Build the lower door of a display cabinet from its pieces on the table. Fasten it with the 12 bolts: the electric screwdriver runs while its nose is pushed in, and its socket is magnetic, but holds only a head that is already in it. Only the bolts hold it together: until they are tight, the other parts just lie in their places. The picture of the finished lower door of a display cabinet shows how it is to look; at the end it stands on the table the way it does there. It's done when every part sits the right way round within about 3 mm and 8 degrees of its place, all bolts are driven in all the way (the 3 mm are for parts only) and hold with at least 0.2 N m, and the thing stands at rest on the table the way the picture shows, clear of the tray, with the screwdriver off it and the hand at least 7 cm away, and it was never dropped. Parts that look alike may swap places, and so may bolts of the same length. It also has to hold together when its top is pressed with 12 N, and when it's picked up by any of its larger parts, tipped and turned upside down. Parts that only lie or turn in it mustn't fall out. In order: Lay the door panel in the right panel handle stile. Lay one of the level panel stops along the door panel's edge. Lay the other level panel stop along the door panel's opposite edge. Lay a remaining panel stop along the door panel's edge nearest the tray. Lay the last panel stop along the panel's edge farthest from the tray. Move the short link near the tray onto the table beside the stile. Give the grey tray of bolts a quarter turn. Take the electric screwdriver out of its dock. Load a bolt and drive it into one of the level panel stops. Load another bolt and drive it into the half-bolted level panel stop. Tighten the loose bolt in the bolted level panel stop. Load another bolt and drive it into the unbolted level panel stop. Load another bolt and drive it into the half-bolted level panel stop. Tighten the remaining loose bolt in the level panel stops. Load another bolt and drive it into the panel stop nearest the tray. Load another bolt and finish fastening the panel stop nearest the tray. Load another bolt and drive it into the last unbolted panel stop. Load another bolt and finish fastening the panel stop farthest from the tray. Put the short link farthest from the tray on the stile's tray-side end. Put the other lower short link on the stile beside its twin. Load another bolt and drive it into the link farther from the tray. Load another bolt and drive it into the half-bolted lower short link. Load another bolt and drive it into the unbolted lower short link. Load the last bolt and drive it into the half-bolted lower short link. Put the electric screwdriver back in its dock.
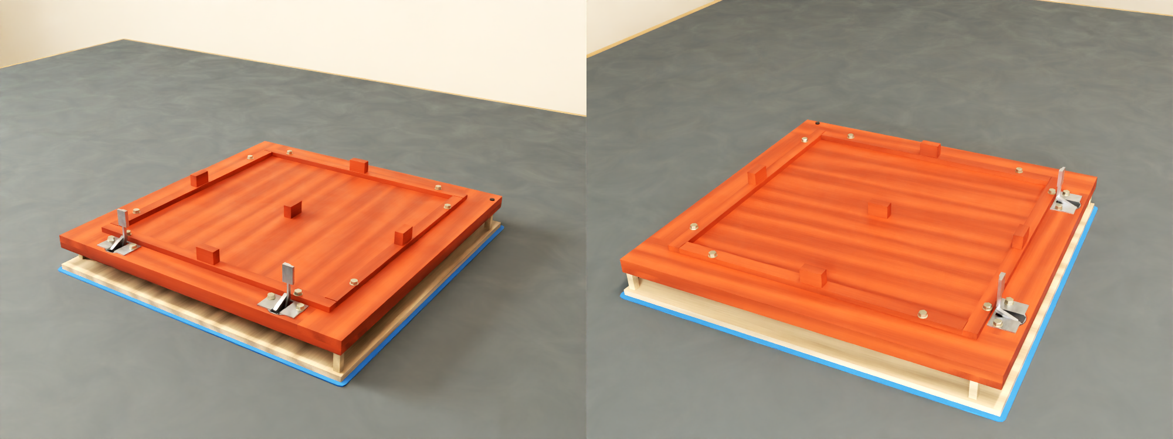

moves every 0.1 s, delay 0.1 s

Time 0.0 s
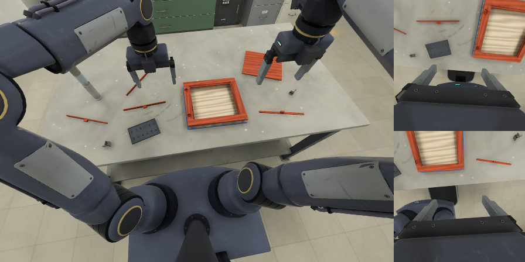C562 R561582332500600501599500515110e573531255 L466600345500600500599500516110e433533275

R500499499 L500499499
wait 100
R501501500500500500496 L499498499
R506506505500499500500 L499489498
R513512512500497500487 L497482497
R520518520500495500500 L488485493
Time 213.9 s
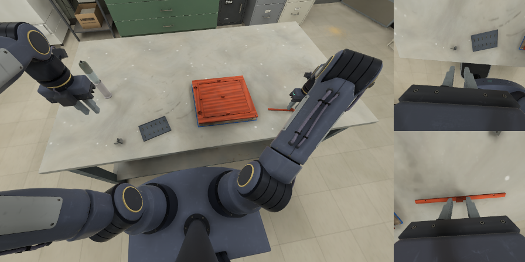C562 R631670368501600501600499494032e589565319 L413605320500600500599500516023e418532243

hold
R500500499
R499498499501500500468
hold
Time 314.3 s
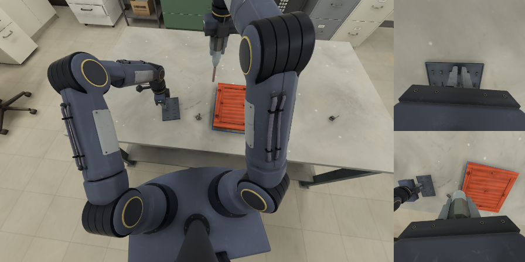C563 R521597384501600501599499513034e532541306 L456672373499600499493500600009e434564315

hold
hold
R500499499 L499502499500500500491
hold
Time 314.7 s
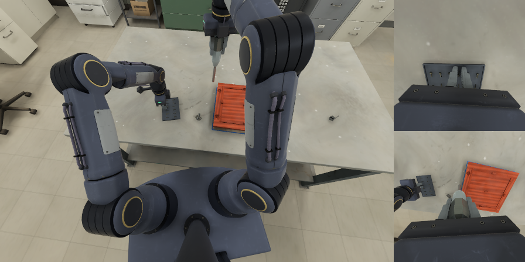C563 R521598384501600501599499513034e532541306 L456672373499600500493500600007e434565315

hold
hold
L500502498
hold
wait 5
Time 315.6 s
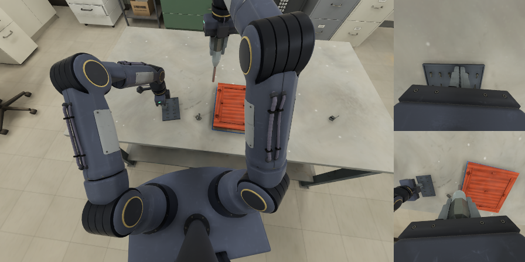C563 R521598384501600501599499513034e532541306 L456672373499600500493500600001e434564315

hold
L500498498
L500488498
L503476500501500498500e493491493
L511471501501500492500
L520475502502499485500
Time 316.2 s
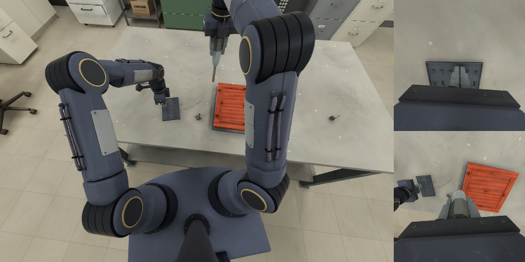C563 R521598384501600501599499513034e532540306 L458664373504600501493499600001e431561312

L533484504503499476500
L541490506504499470500
L544492507504498467500
L543491507504498467500
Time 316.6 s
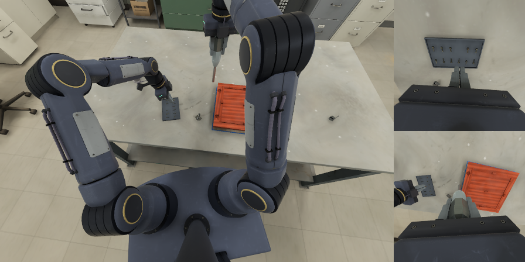C563 R521598384501600501599499513034e532541306 L474659376543590506490498600001e419566311

L543490507504499466500
R497499498 L543489507504499466500e465552508
R489500497 L542488507503498467500
R479502495 L541488506503498467500
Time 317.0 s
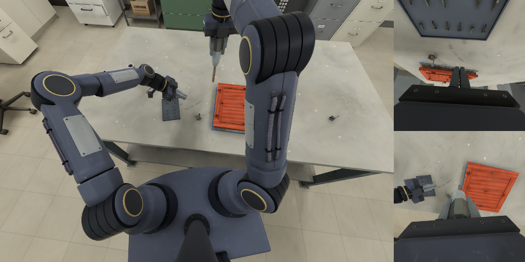C563 R520598384501600501599499513034e531541305 L491655378577564510488498599001e405586314

R472503494e484506501 L537488506503499469500
R471503494 L531489505503499473500
R477502495 L523492503502499479500
R487500497 L514495502502499487500
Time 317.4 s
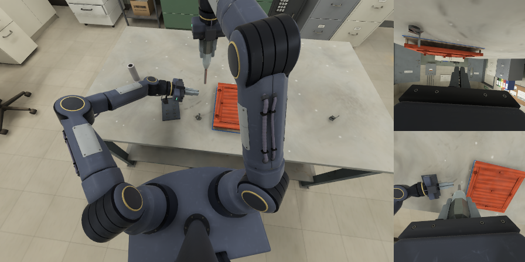C563 R509599382501600501599499514034e526542305 L506650381596527513486500599001e402610316

R494500498 L507498500
hold
hold
hold
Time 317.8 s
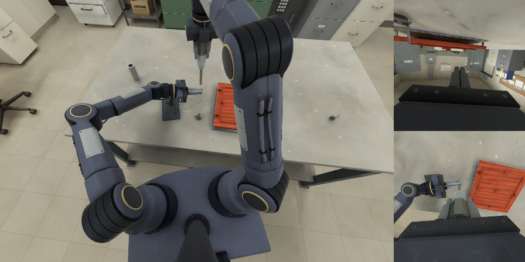C563 R506600382501600501599499513034e525542305 L508649381597519514486500599001e402613317

hold
hold
hold
L501499499
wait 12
R502500498
R504508497
R506514496
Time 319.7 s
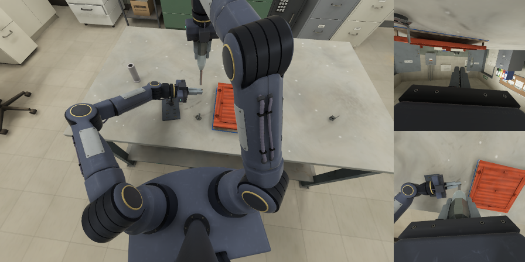C563 R507601382501600502599499513034e526542304 L508649381597519514486500599001e402613317

R505515497
R502511498
R500507498
R500503498
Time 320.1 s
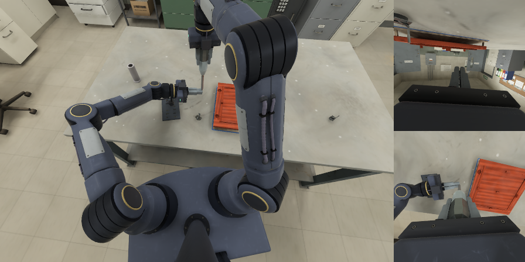C563 R508607381501600501599499513034e526541304 L508649381597519514486500599001e402613317

R501501498
R502500500
R500500500499500500500 L500498499500500499500
R499502500 L500498499
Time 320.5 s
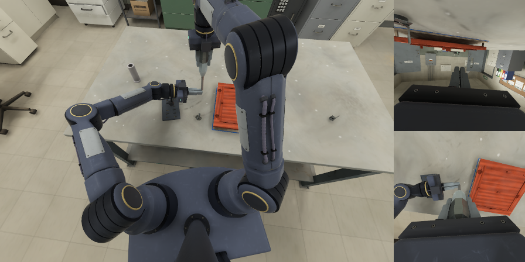C563 R508608381500600501599499513034e526542305 L508649382597519514486500599001e402614317

R499502498
R501503498
R501504498
R501505498 L501497499500500498500
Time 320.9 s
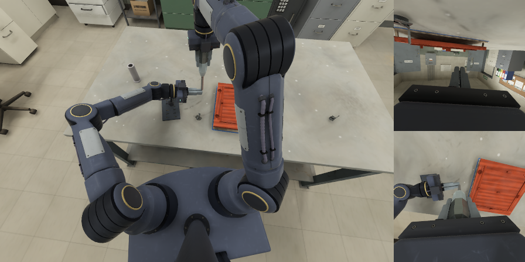C563 R508609381501600501599499514034e526542305 L508650381597519514486500599001e402614317

R500504498 L501497499501500495500
R500503499 L502496500501500493500
R500503499 L502496500501500492500
L502497499501500491500
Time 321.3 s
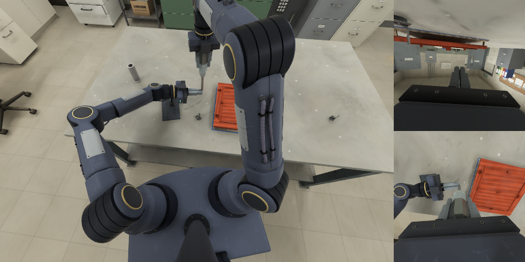C563 R508610381501600501599499514034e525542305 L508650382598512514486501599002e402619316

L501497499502500491500
R500502498500500501500 L501497499502500492500
hold
L501497499500500498500
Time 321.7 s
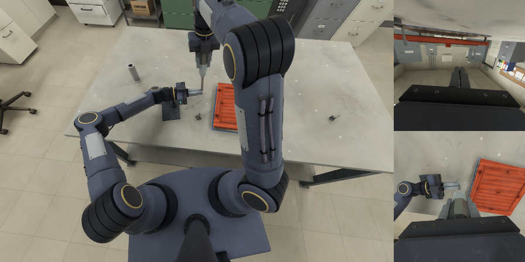C563 R508610381501600501599499514034e526542304 L509649382599501514486500599002e402626315

R500500498
R500499499
R500498499 L501498499
R500498499
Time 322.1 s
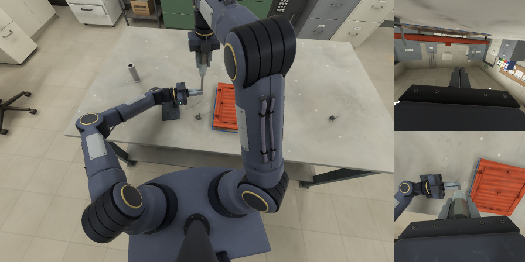C563 R508609381501600501599499514034e526542305 L509649382599501514486500599001e403626315

hold
hold
hold
hold
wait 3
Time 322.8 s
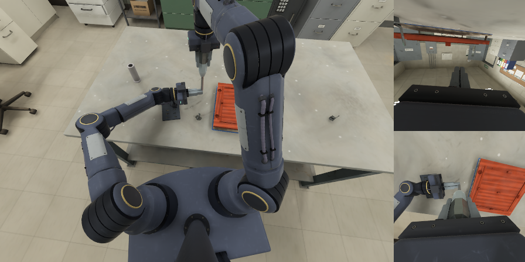C563 R508609381501600501599499514034e526542305 L509649382599501514486500599001e403626315

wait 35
L501499499500500500514
L501499499500500500509
hold
L500499499
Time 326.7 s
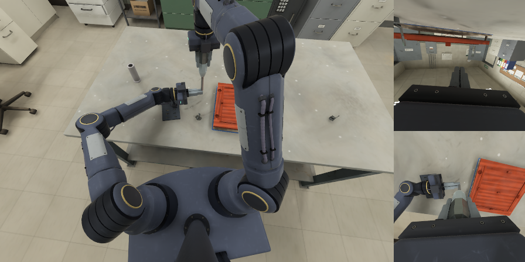C563 R508609381501600501599499514034e526542305 L509649382599501514486500599015e403626315

hold
hold
hold
hold
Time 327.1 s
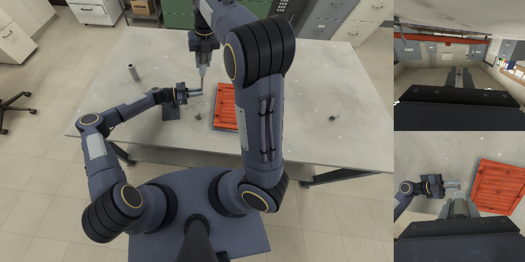C563 R508609381500600501599499514034e526542305 L509649382599501514486500599010e403626315

R501498498 L500499499500500500497
R501496498
R501493499
R502490499 L500500500500499500495
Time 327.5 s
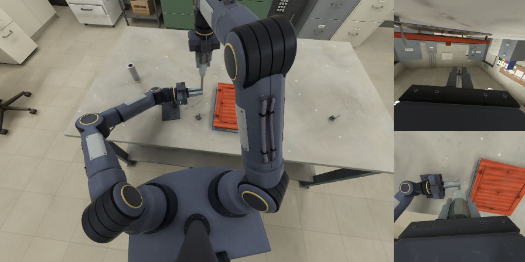C563 R508609381500600501599500514034e526541304 L509649382599501513487501599008e402626315

R502486499
R505487499 L500500499500500500507
R509490500
R512493500 L501499499
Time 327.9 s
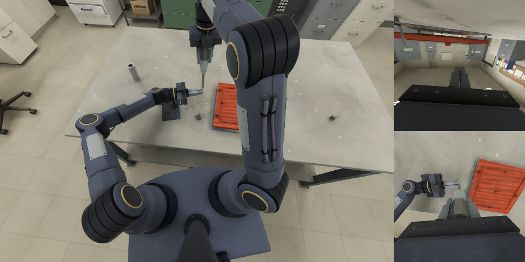C563 R510604381501600501599499514034e527541304 L509649382599501514486501599002e402626315

R511495500
R507497500
hold
hold
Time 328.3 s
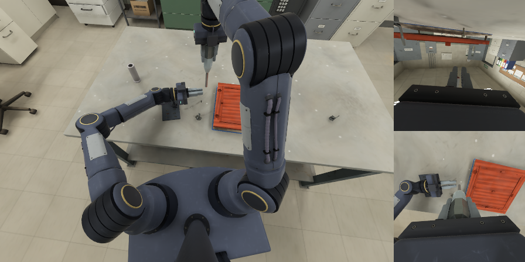C563 R513603382500600501599499514034e529541304 L509649382599501514486501599009e402626315

hold
hold
R501498499
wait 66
R500492498 L500492499e499500499
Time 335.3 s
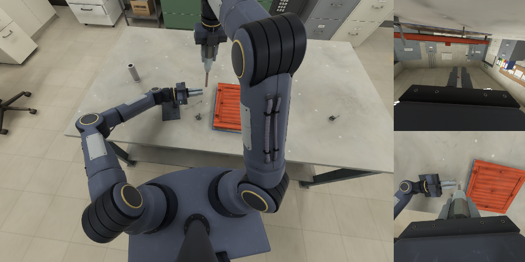C563 R513603382500600501599499514034e529541304 L509649382599501514486501599009e402626315

R501483498 L500481499501500500500
R508480492500502500500 L501481499506500505500
R517484484500504500500e508490486 L502489500511501511500
R526490476500506500500 L503497500516502515500
